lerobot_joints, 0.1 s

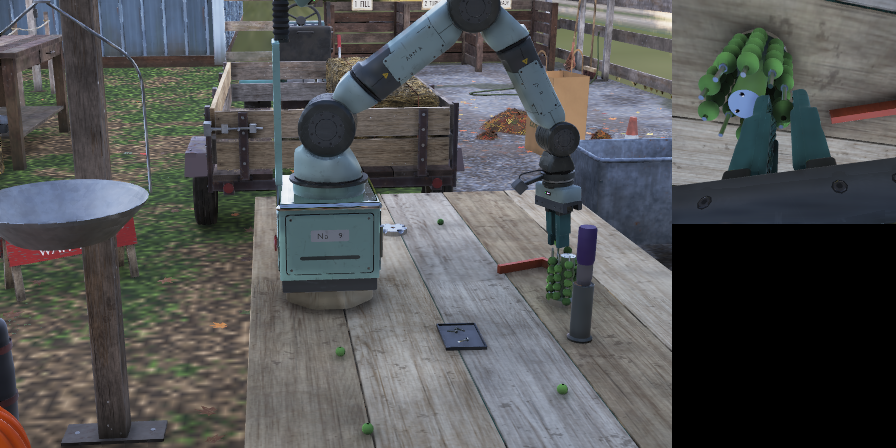R joints 8 44 5 107 -8 24 -16, 486 -61 129, 8 0 -100, -34 94 -3, 16. Camera -119 -1804 694, 7 96 -28, 100 -8 0
{"j1.pos": 8.0, "j2.pos": 44.1, "j3.pos": 5.5, "j4.pos": 107.3, "j5.pos": -8.4, "j6.pos": 24.4, "j7.pos": -16.4, "grip.pos": 18}

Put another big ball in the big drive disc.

{"j1.pos": 6.9, "j2.pos": 45.2, "j3.pos": 4.7, "j4.pos": 104.6, "j5.pos": -8.7, "j6.pos": 28.9, "j7.pos": -15.8, "grip.pos": 0}
